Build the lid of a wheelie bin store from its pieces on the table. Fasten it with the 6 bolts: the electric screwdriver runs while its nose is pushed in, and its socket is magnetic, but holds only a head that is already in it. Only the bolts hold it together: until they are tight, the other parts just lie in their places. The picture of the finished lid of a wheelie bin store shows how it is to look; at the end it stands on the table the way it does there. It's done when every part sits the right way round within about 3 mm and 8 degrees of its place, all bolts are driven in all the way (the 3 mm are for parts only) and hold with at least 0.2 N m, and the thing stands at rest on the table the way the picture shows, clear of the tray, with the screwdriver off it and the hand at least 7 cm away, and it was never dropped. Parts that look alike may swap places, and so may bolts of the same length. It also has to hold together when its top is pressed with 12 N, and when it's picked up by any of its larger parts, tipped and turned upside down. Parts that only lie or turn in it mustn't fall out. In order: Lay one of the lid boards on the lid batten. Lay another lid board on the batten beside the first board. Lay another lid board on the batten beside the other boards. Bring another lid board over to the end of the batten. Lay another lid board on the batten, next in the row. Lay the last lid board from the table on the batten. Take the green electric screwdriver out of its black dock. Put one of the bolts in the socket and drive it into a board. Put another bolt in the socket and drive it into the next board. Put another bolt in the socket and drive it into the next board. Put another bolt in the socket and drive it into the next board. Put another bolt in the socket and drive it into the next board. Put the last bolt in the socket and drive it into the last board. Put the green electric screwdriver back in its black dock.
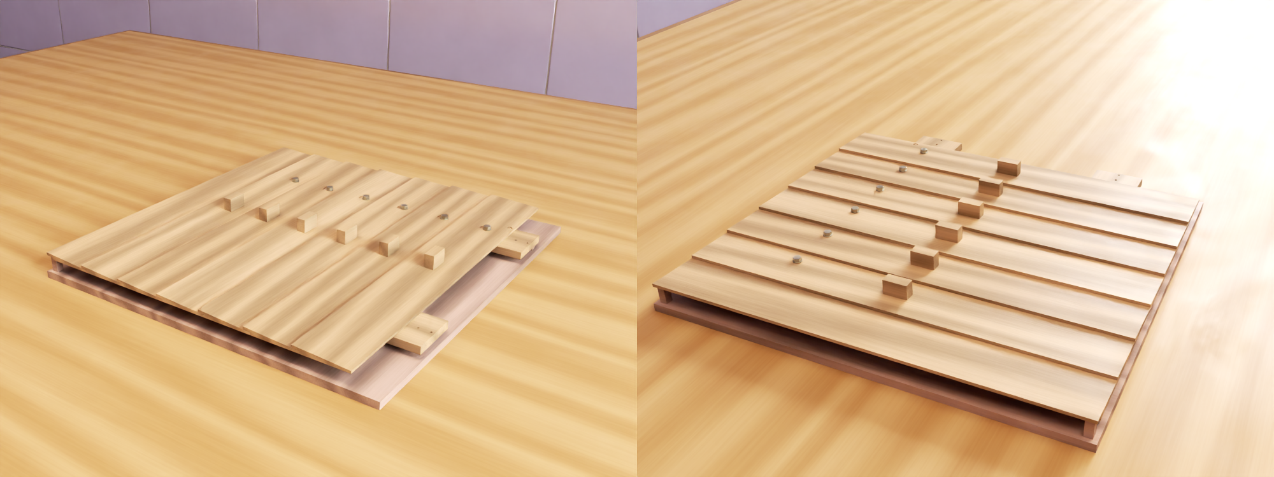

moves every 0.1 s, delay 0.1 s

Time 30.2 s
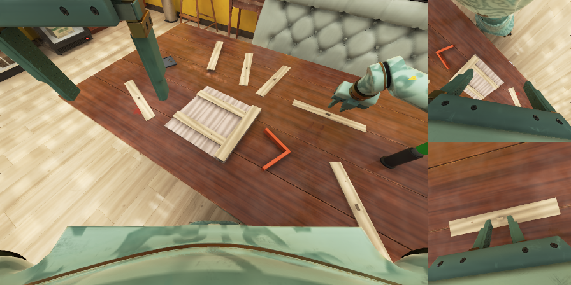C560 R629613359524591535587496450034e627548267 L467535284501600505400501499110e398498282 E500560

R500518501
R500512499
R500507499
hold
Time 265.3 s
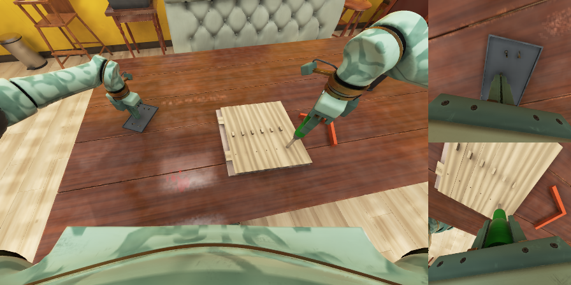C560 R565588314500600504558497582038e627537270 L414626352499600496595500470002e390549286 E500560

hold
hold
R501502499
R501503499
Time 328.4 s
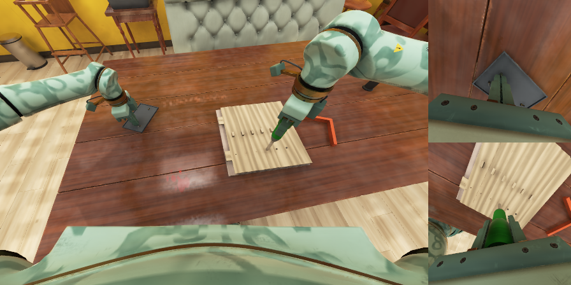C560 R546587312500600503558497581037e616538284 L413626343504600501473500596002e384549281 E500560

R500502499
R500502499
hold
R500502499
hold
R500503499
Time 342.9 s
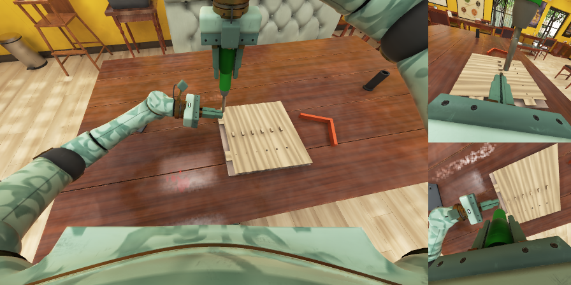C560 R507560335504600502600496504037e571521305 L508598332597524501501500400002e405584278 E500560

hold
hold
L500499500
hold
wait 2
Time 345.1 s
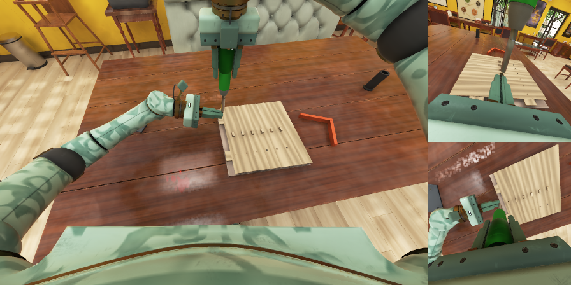C560 R506561337504600502600496504037e570522305 L508598333597525501501500400002e405584278 E500560

R500501499
R500501499500498501500
R500501499500485501500
R500500498500472500500
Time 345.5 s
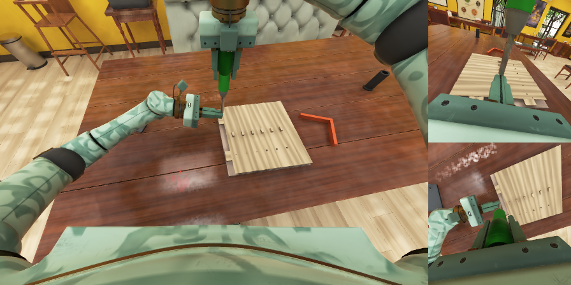C560 R506562337503600502600497508037e570523305 L508598333597525501501500400002e405584278 E500560

R501499498500467500500e500496499
R501499499499465500500
R501499500499465500500
R499500501500466500500
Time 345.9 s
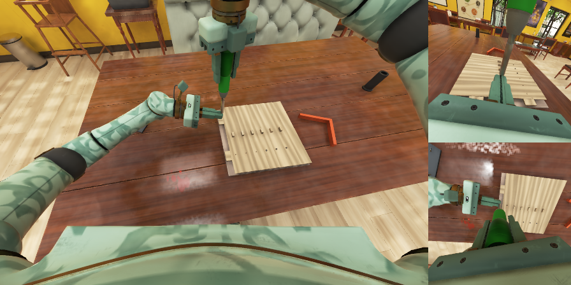C560 R504563337501600502583498555037e570522305 L508599333597525501501500400002e405584279 E500560

R498499500500465500500
R499499499500465500500
R500499498500466500500
R501500499500465500500
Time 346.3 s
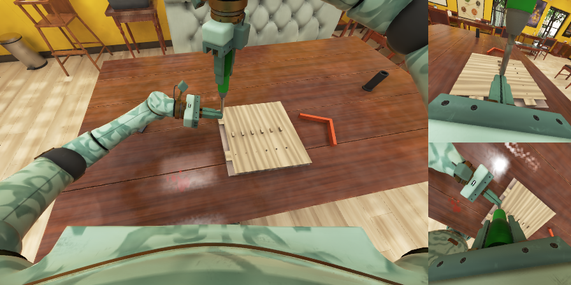C560 R502563336500600502545498589037e570518304 L508599333597525501501500400002e405584278 E500560

R501500499499465500500e501499500
R501501500499465500500
R500501500500466500500
R500500498500468500500
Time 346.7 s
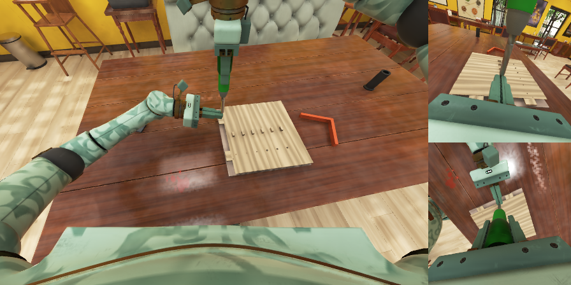C560 R502562333499600501494499600037e570515303 L508598332597525501501500400002e405584278 E500560

R500501497500480500500
hold
R500501500499499500500
hold
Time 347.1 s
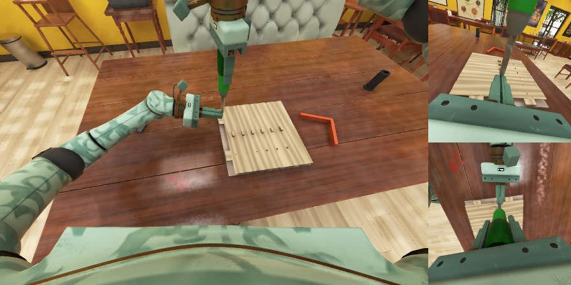C560 R502562332498600501470499595037e570514303 L508598332597525501501500400002e405583278 E500560

hold
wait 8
R500500498
R500498498
R500497498
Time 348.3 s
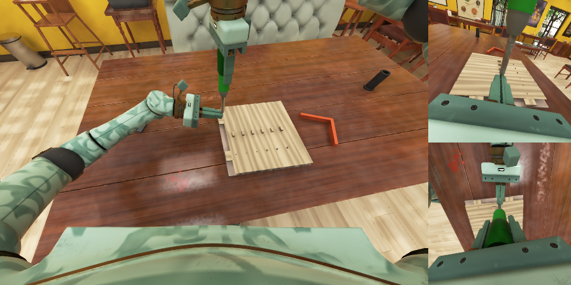C560 R502562332499600500470499595037e570514303 L508598332597525501501500400002e405583278 E500560

hold
R500500499500503500500
R501500499500515500500
R501500499500528500500
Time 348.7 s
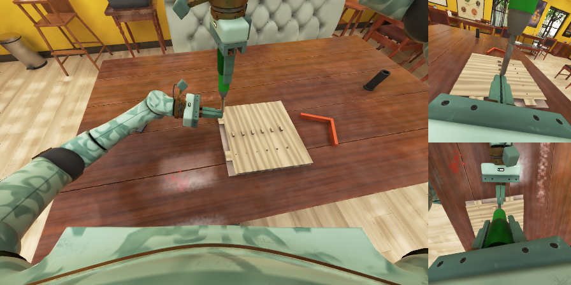C560 R502562332498600500474499597037e570514303 L508597332597525501501500400002e405584278 E500560

R500500500501534500500
R499499500501535500500
R498499499500535500500
R498500498500534500500
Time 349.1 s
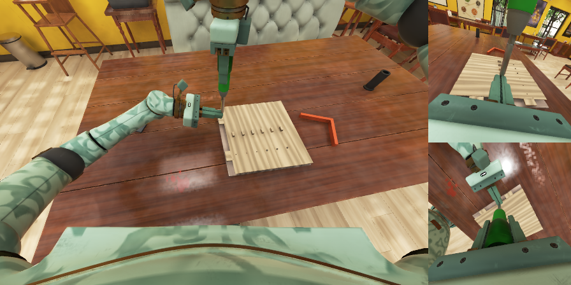C560 R502562334499600502524499597037e570515303 L508597332597525501501500400002e405584278 E500560

R499500498501534500500
R501499499501535500500e501510502
R501499500500535500500
R500500500500535500500
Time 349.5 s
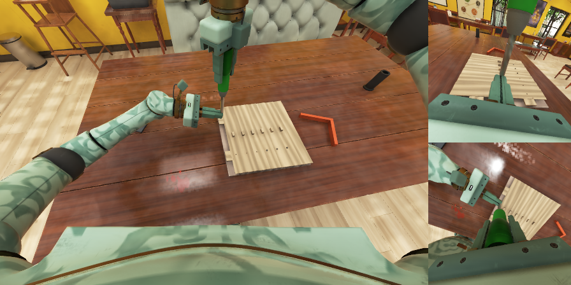C560 R503562336501600502569498572037e570519304 L508598332597525501501500400002e405584278 E500560

R499501500500534500500
R499500500500535500500
R500501499501535500500
R501501498501533500500
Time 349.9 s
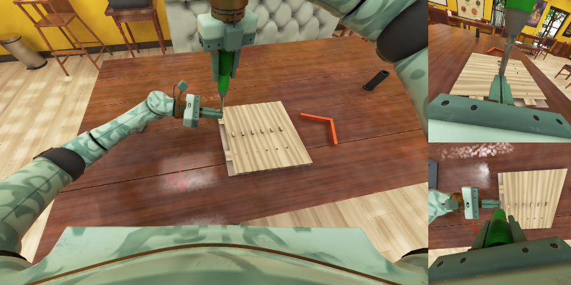C560 R505563337502600502596497528037e570522305 L508598332597525501501500400001e405584278 E500560

R501501499500520500500
R500501499499507500500
hold
R500500498
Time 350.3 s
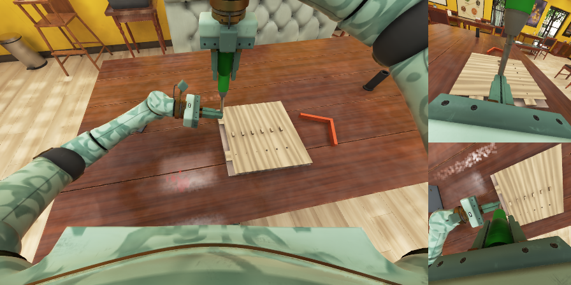C560 R506563337503600502600497504037e570523305 L508598332597525501501500400001e405584278 E500560

hold
hold
hold
hold
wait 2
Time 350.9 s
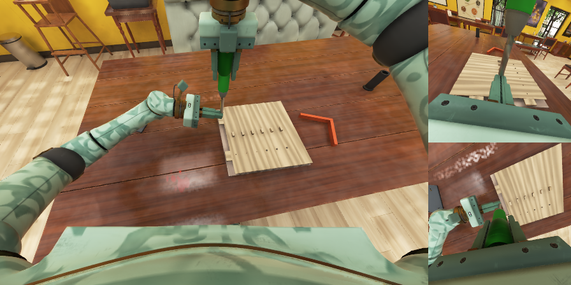C560 R506563337503600502600497504037e570523305 L508598332597525501501500400001e405584278 E500560

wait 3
R500499499
R500497499
R500494498
R500491496501500500500 L500499499
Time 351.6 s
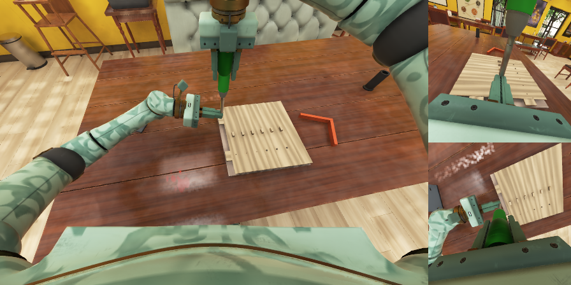C560 R506563337503600501600497504037e570523305 L508598333597525501501500400001e405584278 E500560

R501491495
R501493495
R501495497
hold
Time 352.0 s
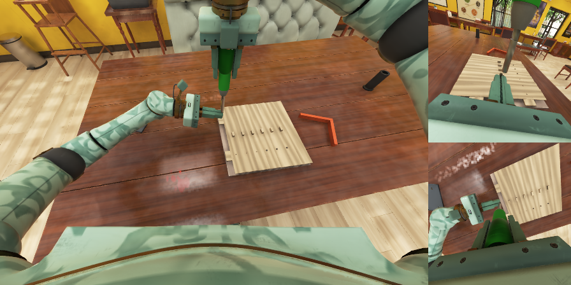C560 R506560336503600502600497504037e571522305 L508598333597525501501500400002e405584278 E500560

L500500499
hold
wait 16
R500499499
R500501501
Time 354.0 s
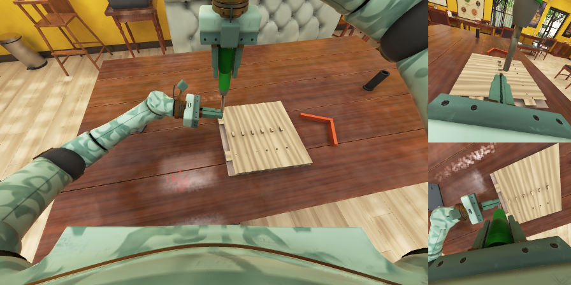C560 R506560335503600502600497504037e571521305 L508598332597525501501500400002e405584278 E500560

R501504503
R501504503
R501503501
R501502500
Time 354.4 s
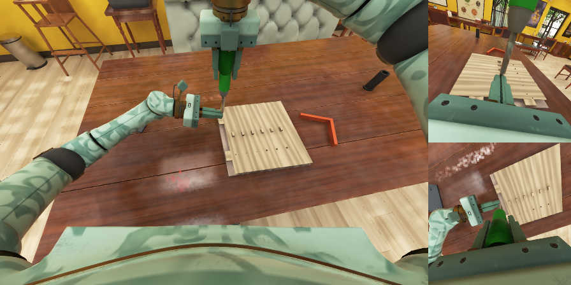C560 R506562337503600502600497504037e571522305 L508598332597525501501500400002e405584278 E500560

R501502500500497500500
R500500499500485500500
R500499498500473500500
R500499499500466500500
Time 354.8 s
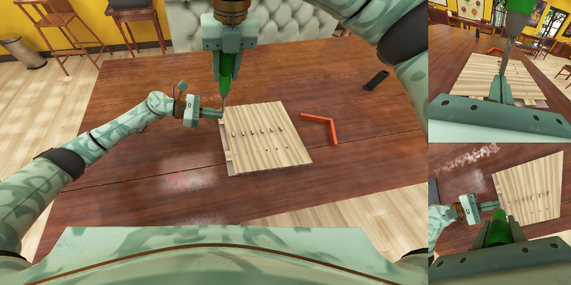C560 R506563337502600502598497519037e571523305 L508598332597525501501500400002e405584278 E500560

R501499500500465500500e502497499
R500499500500465500500
R499499500500465500500
R499498499500465500500
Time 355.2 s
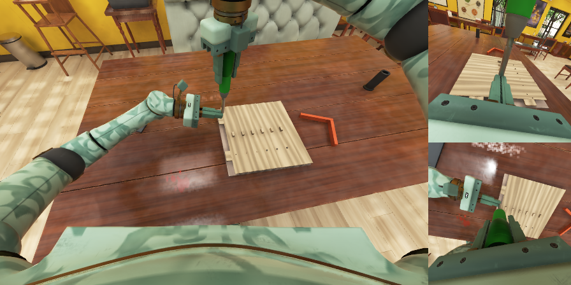C560 R504563336501600503576498565037e572521304 L508598332597525501501500400001e405584278 E500560

R499498498501466501500
R500499498501465501500
R501499499500465501500
R500499500500465501500
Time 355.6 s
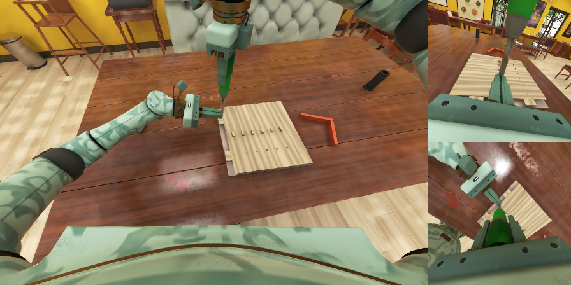C560 R503563334498600503533497594037e572518304 L508598332597525501501500400002e405584278 E500560

R499499500500466500500
R499499499500465500500
R499500498500467501500
R500500498500480501500
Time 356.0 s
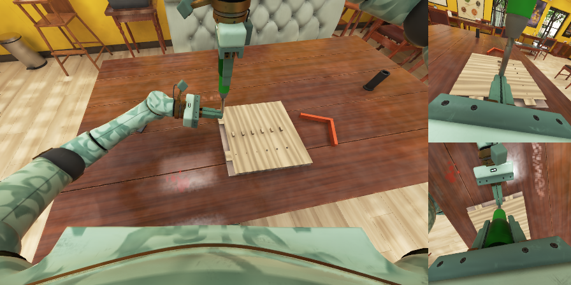C560 R503563333497600502482498598037e572515303 L508598332597525501501500400002e405584278 E500560

R500499499500493500500
hold
hold
hold
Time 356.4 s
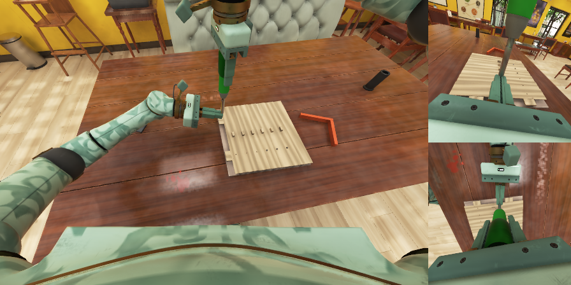C560 R503563332496600502470497595037e572514303 L508598332597525501501500400001e405584278 E500560

hold
hold
hold
hold
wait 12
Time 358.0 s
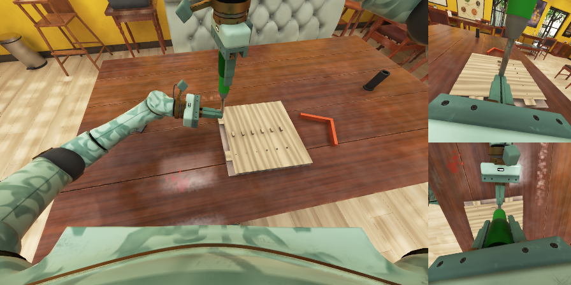C560 R503563332496600502470497595037e572514303 L508598332597525501501500400001e405584278 E500560

hold
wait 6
R500498498
R500497498 L500499500500500500515
L500499500500500500508
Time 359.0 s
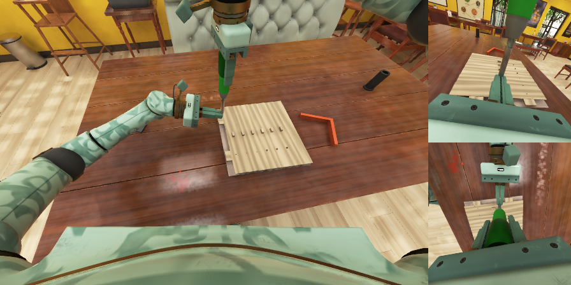C560 R503563332496600502470497595037e572514303 L508598332597525501501500400001e405584278 E500560

R500497499
L500500499
hold
hold
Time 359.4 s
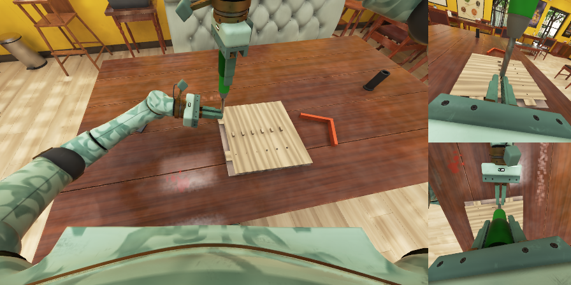C560 R503563332496600501470498595037e572514303 L508598332597525501501500400008e405584278 E500560

hold
R500496499
R500492499
R502489497500502500500
R506488494500505500500
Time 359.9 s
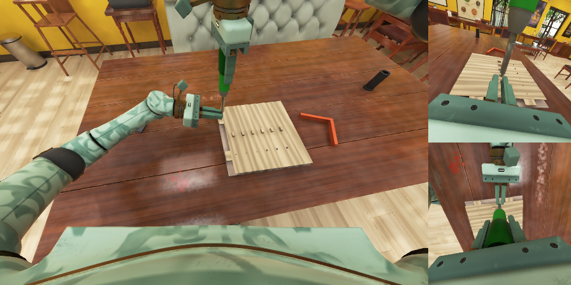C560 R503561332496600501471498596037e572513303 L508598332597525501501500400008e405584278 E500560

R513493489500511500500e515503498 L497500499496499501500
R520500483500517500500 L493501500490497503500
R528510478500523500500 L488502500482495506500
R534517474499527500500 L483503500475493508500
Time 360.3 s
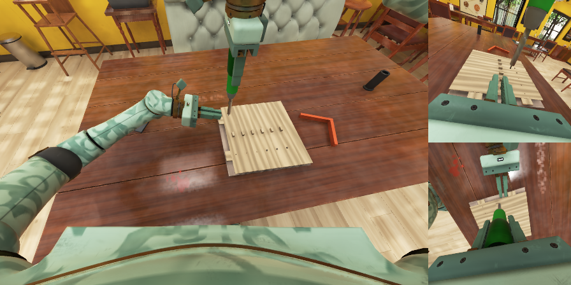C560 R509560328497600503490497599037e578514302 L506598333596528501504490401008e404583278 E500560

R535520471499529500500 L478503501469490510500
R534520470499529500500 L475503501465488511500
R532520471499528499500 L473504501463486511500
R531521474499526499500 L473504500463484511500
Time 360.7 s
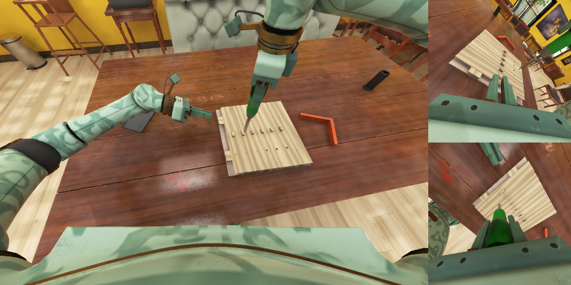C560 R524569318498600504532497595037e595522297 L496600334591541500524447418008e396575279 E500560

R526519479499521500500 L473504500465482512500
R521516483500515500500 L473504501465481512500e486474501
R513511489500508499500 L473504501466479511500
R506507494 L472504501467478512500
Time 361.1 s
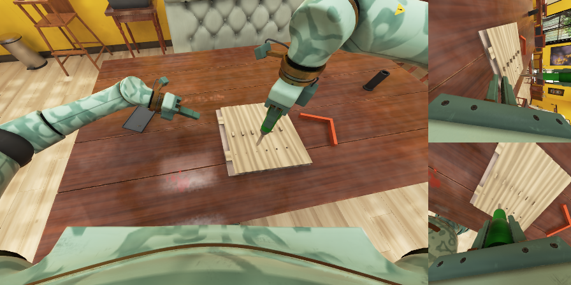C560 R535578311499600504556497582037e607530291 L485603335584555498551421465008e389565280 E500560

R501503497499501500500 L473505500468477512500
L474505501469475512500
L474504500470474512500
L473503500472473511500
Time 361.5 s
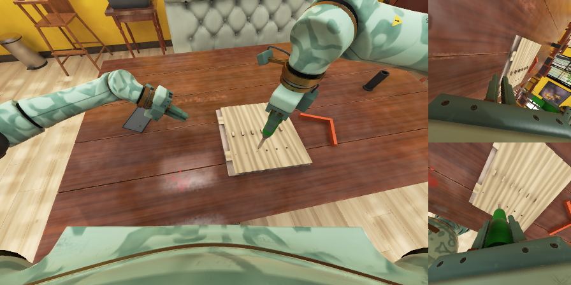C560 R536579310500600503558498582037e609531290 L473606336574567498566428524008e385557279 E500560

L473503502473471511500
L474504504474470512500
L476504507475469512500
L477503511477468512500
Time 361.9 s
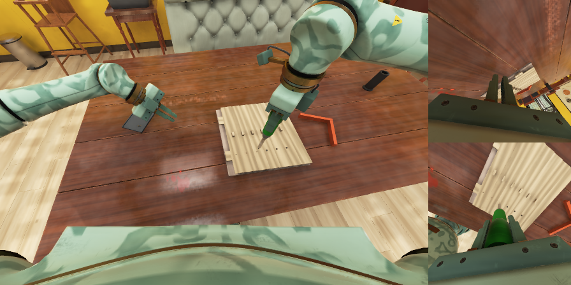C560 R536579310500600503558498582037e609531290 L460609337563578499553458574008e383551279 E500560

L479503515479467512500
L480504517480467512500
L481503517481466511500
L480502518483464511500
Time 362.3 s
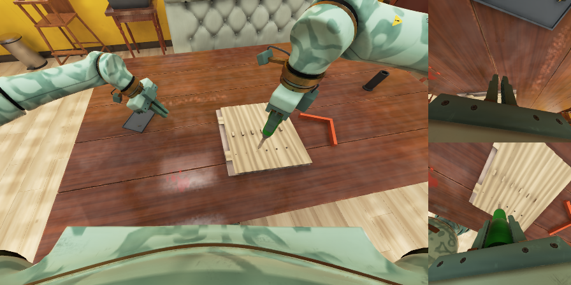C560 R536579310500600503558498582037e609531290 L450611344549587500513492599008e385547282 E500560

L480502518485464512500
L480502517486464512500
L480502517488463511500
L480502517489462512500
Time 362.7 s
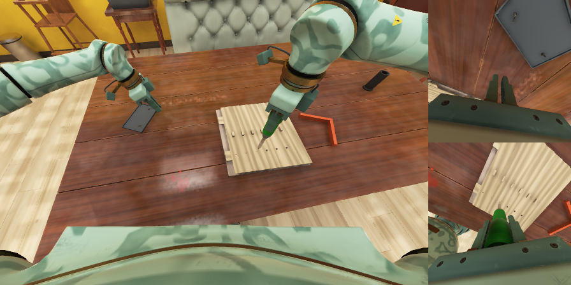C560 R536579310500600503558498582037e608531290 L441612350534594502459513590008e390544287 E500560

L481502518491462512500
L481502518493461512500e517493513
L481502518495462511500
L481502518497464511500
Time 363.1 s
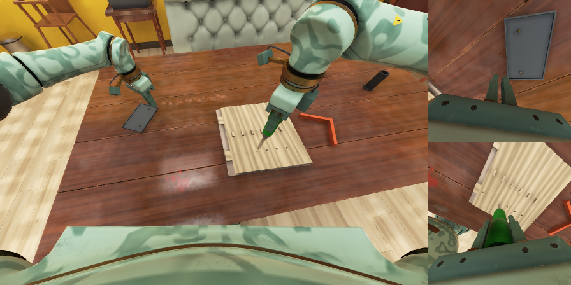C560 R536579310500600503558498582037e608531290 L432613357515599504415511551008e396542292 E500560

L483506516498470509500
L484510514499477507500
L486513512499486505500
L489514510500493502500
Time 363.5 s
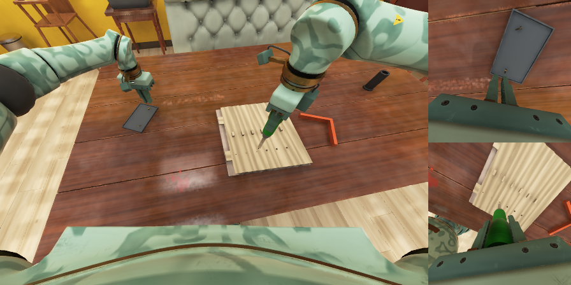C560 R536579310500600503558498582037e608531290 L425616364502600504401501512008e404542297 E500560

L493512507
L496508504
L499504501
hold
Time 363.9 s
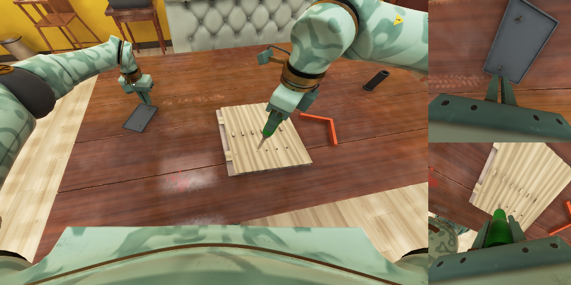C560 R536579310500600503558498582037e609531290 L422621367501600504400501508008e409546299 E500560

hold
hold
hold
hold
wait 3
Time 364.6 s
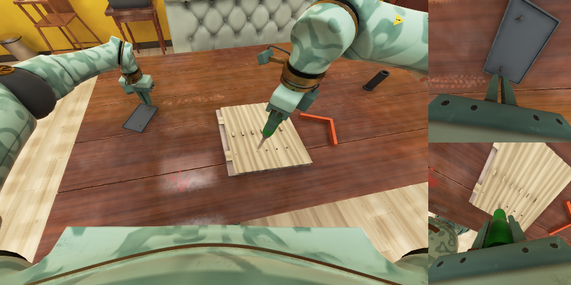C560 R536579310500600503558498582037e609531290 L423621367501600504400500508008e409546299 E500560

hold
hold
hold
hold
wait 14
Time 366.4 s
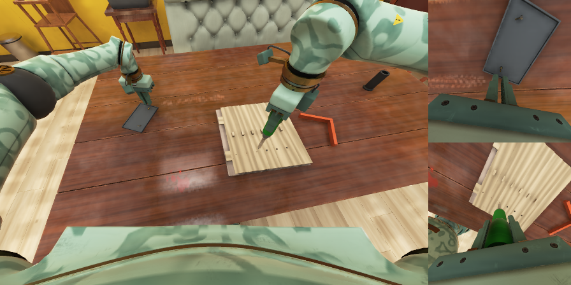C560 R536579310500600503558498582037e609531290 L423621367501600504400500508008e409546299 E500560

hold
hold
hold
hold
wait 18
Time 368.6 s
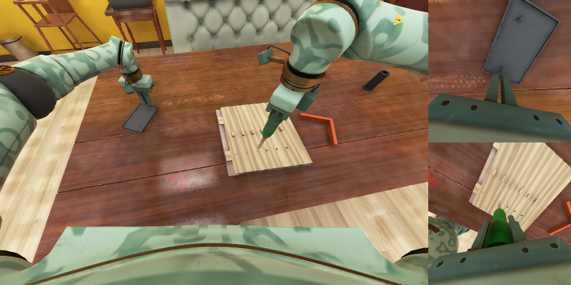C560 R536579310500600503558498582037e609531290 L423621367501600504400500508008e409546299 E500560

hold
hold
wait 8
R500503499 L499501497
R500508499 L500504494
